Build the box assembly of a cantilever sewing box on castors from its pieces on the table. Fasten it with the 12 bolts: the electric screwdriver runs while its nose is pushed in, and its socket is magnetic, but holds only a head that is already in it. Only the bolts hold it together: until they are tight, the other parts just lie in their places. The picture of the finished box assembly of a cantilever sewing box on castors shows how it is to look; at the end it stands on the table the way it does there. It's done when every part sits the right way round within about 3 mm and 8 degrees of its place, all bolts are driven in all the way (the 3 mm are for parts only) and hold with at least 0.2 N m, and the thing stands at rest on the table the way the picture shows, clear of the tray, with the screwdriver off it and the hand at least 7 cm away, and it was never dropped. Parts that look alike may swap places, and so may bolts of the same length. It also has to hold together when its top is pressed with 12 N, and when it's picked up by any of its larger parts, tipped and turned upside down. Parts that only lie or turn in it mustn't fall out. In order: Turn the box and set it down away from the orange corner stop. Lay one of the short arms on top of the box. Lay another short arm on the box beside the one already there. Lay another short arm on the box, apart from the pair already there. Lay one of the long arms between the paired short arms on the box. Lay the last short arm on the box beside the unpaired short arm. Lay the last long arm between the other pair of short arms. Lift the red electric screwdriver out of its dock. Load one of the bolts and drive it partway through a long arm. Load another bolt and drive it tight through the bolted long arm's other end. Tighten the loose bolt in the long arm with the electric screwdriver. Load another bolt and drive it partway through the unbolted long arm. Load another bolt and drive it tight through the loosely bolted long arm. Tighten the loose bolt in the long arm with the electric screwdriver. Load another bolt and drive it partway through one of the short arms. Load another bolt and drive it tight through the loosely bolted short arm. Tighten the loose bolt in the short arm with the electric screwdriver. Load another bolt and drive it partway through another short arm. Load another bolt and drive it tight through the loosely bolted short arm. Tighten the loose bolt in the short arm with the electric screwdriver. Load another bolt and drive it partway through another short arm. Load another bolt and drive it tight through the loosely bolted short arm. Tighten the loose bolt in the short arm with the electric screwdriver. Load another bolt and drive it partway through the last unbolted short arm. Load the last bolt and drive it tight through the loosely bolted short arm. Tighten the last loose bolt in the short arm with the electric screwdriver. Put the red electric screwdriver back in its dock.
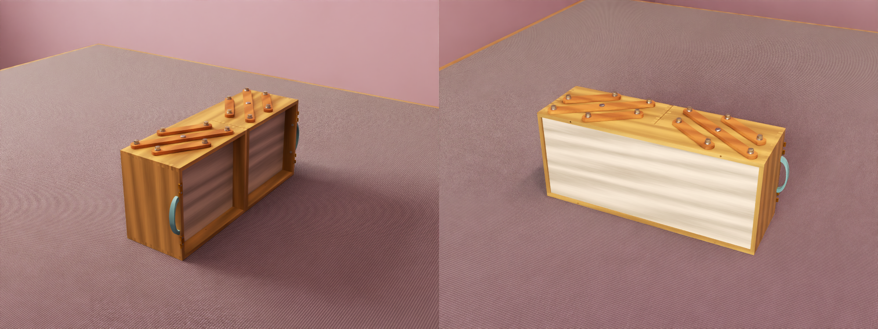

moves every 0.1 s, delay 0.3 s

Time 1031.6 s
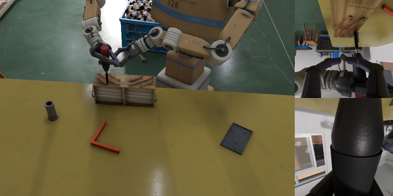C544 R463681482542501409591499542000t500524642i500531657e435667603 L462699511414550491510500401011t500514630i500486630e576677499

Rt512533466i489438477
Rt512533466i489438477
Rt512533466i489438477
Rt512533466i489438477
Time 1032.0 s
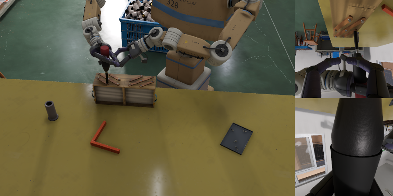C544 R463681482542501409591499542000t500524642i500531657e435667603 L462699511414550491510500401011t500514630i500486630e576677499

Rt512533466i489438477
Rt512533466i489438477
Rt512533466i489438477
Rt512533466i489438477
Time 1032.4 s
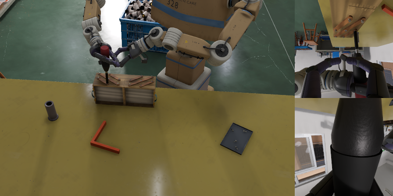C544 R463681482542501409591499542000t500524642i500531657e435667603 L462699511414550491510500401011t500514630i500486630e576677499

Rt512533466i489438477
Rt512533466i489438477
Rt512533466i489438477
Rt512533466i489438477
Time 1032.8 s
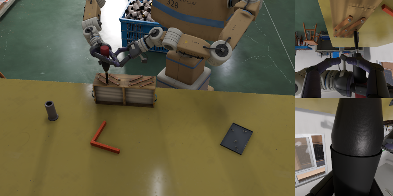C544 R463681482542501409591499542000t500524642i500531657e435667603 L462699511414550491510500401011t500514630i500486630e576677499

Rt512533466i489438477
Rt512533466i489438477
Rt512533466i489438477
Rt512533466i489438477
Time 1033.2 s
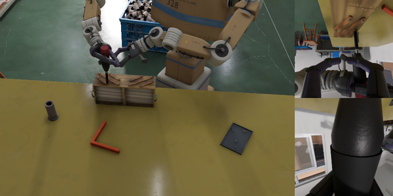C544 R463681482542501409591499542000t500524642i500531657e435667603 L462699511414550491510500401011t500514630i500486630e576677499

Rt512533466i489438477
Rt512533466i489438477
Rt512533466i489438477
Rt512533466i489438477
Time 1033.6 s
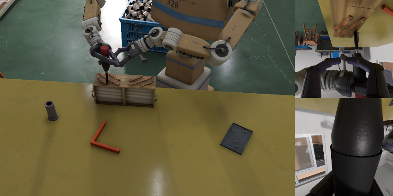C544 R463681482542501409591499542000t500524642i500531657e435667603 L462699511414550491510500401011t500514630i500486630e576677499

Rt512533466i489438477
Rt512533466i489438477
Rt512533466i489438477 L504499499499500499500
Rt512533466i489438477 L509501496498501498500
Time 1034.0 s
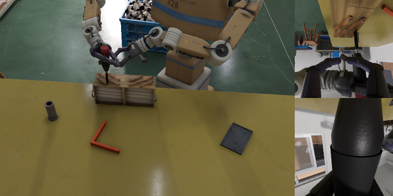C544 R463681482542501409591499542000t500524642i500531657e435667603 L462699511414550491510500401011t500514630i500486630e576677499

R501498500500500500500t512533466i489438477 L517504491496503496500
R501499499501500500500t512533466i489438477 L528508484494505494500
R501500496503500500500t512533466i489438477 L537510479492507492500
R501503490508500500500t512533466i489438477 L543512476491508490500
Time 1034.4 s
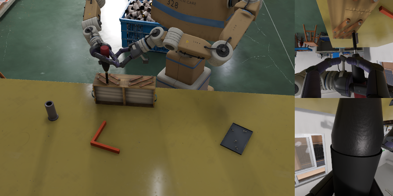C544 R463681482542501409591499542000t500524642i500531657e435667603 L464700510415552491509498400011t500514630i500486630e577677499

R501506484512500499500t512533466i489438477 L544512475491509489500i500501500
R500509480515500499500t512533466i489438477 L544512474491510489500
R500512479517500499500t512533466i489438477 L543511474492510489500
R500514479518500499500t512533466i489438477 L544512475492510489500t500499500
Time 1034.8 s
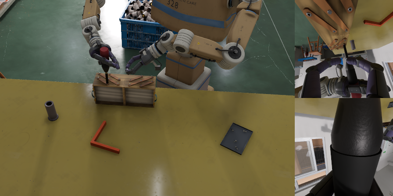C544 R463683479542508410591495542000t500524642i500531657e435665600 L480705502421561493498486401011t500514630i500486630e586675492

R501514482517500499500t512533466i489438477 L544513475492510489500e528485488
R500510486514500499500t512533466i489438477 L544514474492511489500
R500504491509500499500t512533466i489438477 L543514474493511490500
R500497496504501500500t512533466i489438477 L543514475493512490500
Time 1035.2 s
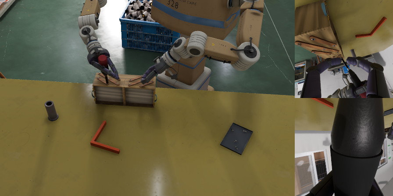C544 R463689470543529414590484540000t500524642i500531657e439658589 L498710491430571495482476405010t500514630i500487630e598670486

R501489499t512533466i489438477 L541512477493512490500
R502484500t512533466i489438477 L542512476493512490500
R506483499498501500500t512533466i489438477 L543512476494512490500
R514482497495501501500t512533466i489438477 L543512476495512490500
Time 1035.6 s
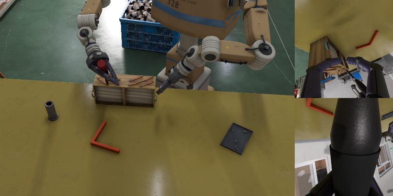C544 R463691466543538418590479537000t500524642i500531657e445653580 L516717480440580498463470412009t500513630i500487630e610665482

R520482495493502501500t512533466i489438477 L544511476495512490500
R524480493491503501500t512533466i489438477 L543511476495512490500
R526480493490503501500t512533466i489438477 L542511476495513490500
R527481493489503501500t512533466i489438477 L540512477496513491500
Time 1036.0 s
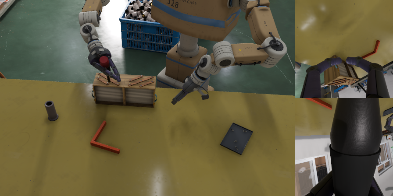C544 R466685465542534416591481537000t500524642i500531657e444652581 L535723470452588501444470423009t500513630i500487630e620661481

R527481492489504501500t512533466i489438477 L539513477496513491500
R528481492490504501500t512533466i489438477e509506491 L541514476497513491500e499487497
R528480492490504502500t512533466i489438477 L541513476497513491500e497482496
R528480492489504502500t512533466i489438477 L542512475497513491500
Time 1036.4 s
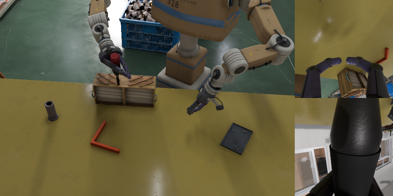C544 R477677461537521410593487535000t500524642i500531657e445656581 L553729460464593503427474437009t500513630i500487630e625658481

R527481493490504501500t512533466i489438477 L542512475497514491500
R524483494491504501500t512533466i489438477 L541514476498514490500
R519485495493504501500t512533466i489438477 L540513478498514490500e476493497
R511490498495502501500t512533466i489438477 L539513479499514491500
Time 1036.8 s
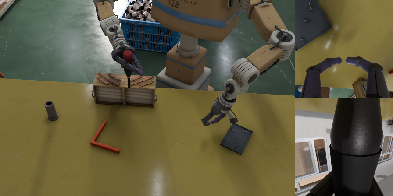C544 R489670456532507405595494531000t500524642i500531657e449659578 L571735450477597506414483453009t500513630i500487630e626652480

R506493500t512533466i489438477 L538512479499513492500
Rt512533466i489438477 L534515483499511493500e460515503
R500497502500501500500t512533466i489438477 L525513488499508494500e462519506
Rt512533466i489438477 L514510493499505496500
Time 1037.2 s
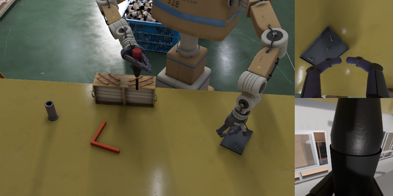C544 R495665454528498404596498528000t500524642i500531657e454661575 L589741440491599509404494472009t500513630i500487630e619650479

R500498502t512533466i489438477 L505505498
Rt512533466i489438477 L501502502
Rt512533466i489438477
Rt512533466i489438477
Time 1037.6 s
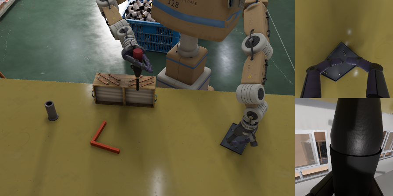C544 R496664454527498404596498527000t500524642i500531657e454662574 L598747434498600509402500482009t500513630i500487630e605656480

Rt512533466i489438477
Rt512533466i489438477
Rt512533466i489438477
Rt512533466i489438477
Rt512533466i489438477
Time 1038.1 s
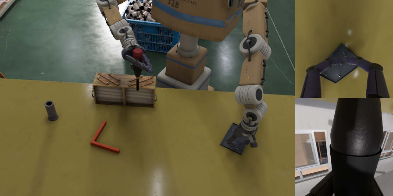C544 R496664454527498404596499527000t500524642i500531657e455662574 L598748433498600509402500481009t500513630i500487630e604657481

Rt512533466i489438477
Rt512533466i489438477
Rt512533466i489438477
Rt512533466i489438477
Rt512533466i489438477
Rt512533466i489438477
Rt512533466i489438477
Rt512533466i489438477
Rt512533466i489438477
Rt512533466i489438477
Rt512533466i489438477
Rt512533466i489438477
Rt512533466i489438477
Rt512533466i489438477
Rt512533466i489438477
Rt512533466i489438477
Rt512533466i489438477
Rt512533466i489438477
Rt512533466i489438477
Rt512533466i489438477
Rt512533466i489438477
Rt512533466i489438477
Rt512533466i489438477
Rt512533466i489438477
Rt512533466i489438477
Rt512533466i489438477
Rt512533466i489438477
Rt512533466i489438477
Rt512533466i489438477
Rt512533466i489438477
Rt512533466i489438477
Rt512533466i489438477
Rt512533466i489438477
Rt512533466i489438477
Rt512533466i489438477
Rt512533466i489438477
Rt512533466i489438477
Rt512533466i489438477
Rt512533466i489438477
Rt512533466i489438477
Rt512533466i489438477
Rt512533466i489438477
Rt512533466i489438477
Rt512533466i489438477
Rt512533466i489438477
Rt512533466i489438477
Rt512533466i489438477
Rt512533466i489438477
Rt512533466i489438477
Rt512533466i489438477
Rt512533466i489438477
Rt512533466i489438477
Rt512533466i489438477
Rt512533466i489438477
Rt512533466i489438477
Rt512533466i489438477
Rt512533466i489438477
Rt512533466i489438477
Rt512533466i489438477
Rt512533466i489438477
Rt512533466i489438477
Rt512533466i489438477
Rt512533466i489438477
Rt512533466i489438477
Rt512533466i489438477
Rt512533466i489438477
Rt512533466i489438477
Rt512533466i489438477
Rt512533466i489438477
Rt512533466i489438477
Rt512533466i489438477
Rt512533466i489438477
Rt512533466i489438477
Rt512533466i489438477
Rt512533466i489438477
Rt512533466i489438477
Rt512533466i489438477
Rt512533466i489438477
Rt512533466i489438477
Rt512533466i489438477
Rt512533466i489438477 L500499504
Rt512533466i489438477 L500502504
Rt512533466i489438477 L500506505
Rt512533466i489438477 L499507504
Rt512533466i489438477 L500507504
Rt512533466i489438477 L500506504
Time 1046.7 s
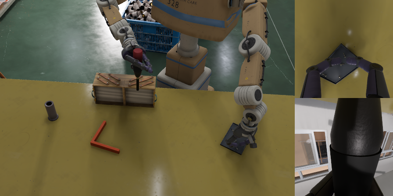C544 R496664454527498404596499527000t500524642i500531657e455662574 L598749434499600509402500481009t500513630i500487630e603658481

Rt512533466i489438477 L500505503
Rt512533466i489438477 L500503503
Rt512533466i489438477 L501501504
Rt512533466i489438477 Li500501500
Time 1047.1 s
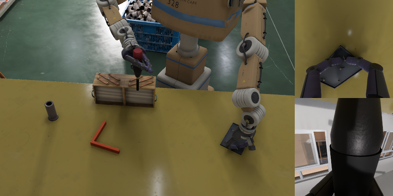C544 R496664454527498404596499527000t500524642i500531657e455662574 L597753434499600509402500481009t500513630i500487630e602661482

Rt512533466i489438477 Lt500496501i500505500
Rt512533466i489438477 L501498504
Rt512533466i489438477 Li500505500
Rt512533466i489438477 Lt500497501i500505500
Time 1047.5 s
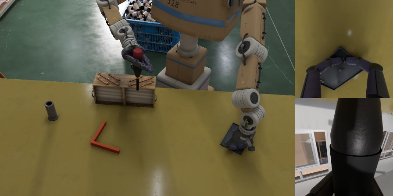C544 R496664454527497404596499527000t500524642i500531657e455662574 L597754434498600509402500481008t500513629i500487630e602662482

Rt512533466i489438477 Lt500497500i500505500
Rt512533466i489438477 Lt500496500
Rt512533466i489438477 Lt500500499i500502498
Rt512533466i489438477 Li500503498
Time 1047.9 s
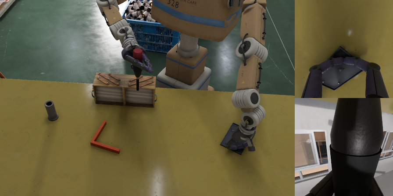C544 R496664454527498404596499527000t500524642i500531657e455662574 L597754434498600509402500481000t500508630i500493631e602662482

Rt512533466i489438477 L500498504
Rt512533466i489438477 L500497504t500498499
Rt512533466i489438477
Rt512533466i489438477
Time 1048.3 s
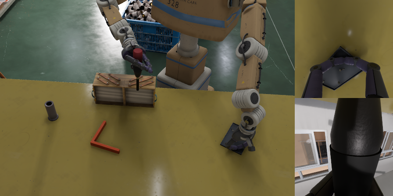C544 R496664454527498404596499527000t500524642i500531657e455662574 L598754434498600509402500481000t500508630i500494630e602662482

Rt512533466i489438477
Rt512533466i489438477 L500498504
Rt512533466i489438477
Rt512533466i489438477
Rt512533466i489438477
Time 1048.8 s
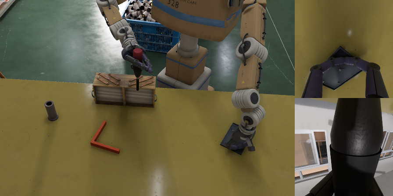C544 R496664454527498404596499527000t500524642i500531657e455662574 L597754434498600509402500481000t500508630i500494631e602662482

Rt512533466i489438477
Rt512533466i489438477
Rt512533466i489438477 Le517479491
Rt512533466i489438477 L501498504
Rt512533466i489438477
Rt512533466i489438477
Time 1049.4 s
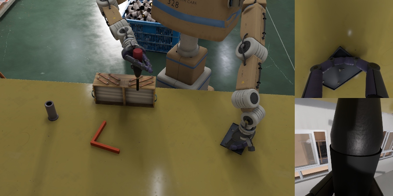C544 R496664454527498404596499527000t500524642i500531657e455662574 L597754434498600509402500481000t500508630i500494631e602662482

Rt512533466i489438477 L500496503
Rt512533466i489438477 L500494503
Rt512533466i489438477 L500488503e497499501
Rt512533466i489438477 L500483503
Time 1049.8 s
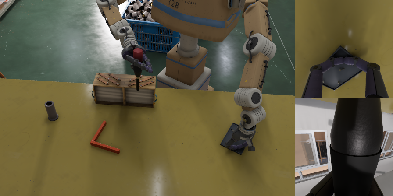C544 R496664454527498404596498527000t500524642i500531657e455662574 L597754434499600509402500481000t500508630i500494631e607656480

Rt512533466i489438477 L501482503e499495499
Rt512533466i489438477 L501486504
Rt512533466i489438477 L501490504
Rt512533466i489438477
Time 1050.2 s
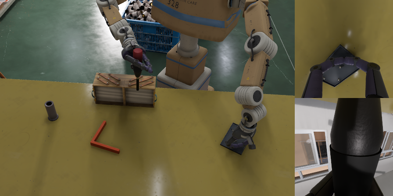C544 R496664454527497404596499527000t500524642i500531657e455662574 L597750434498600508402500481000t500508630i500494631e608654479

Rt512533466i489438477 L500497504
Rt512533466i489438477
Rt512533466i489438477
Rt512533466i489438477
